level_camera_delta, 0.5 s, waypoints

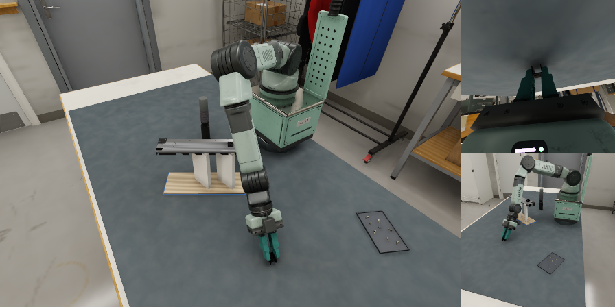R 120 695 369, 22 77 -61, 94 0 33, 18. Camera 1482, 0 65 76, 100 0 0

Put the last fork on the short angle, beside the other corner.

R506465524517486533482
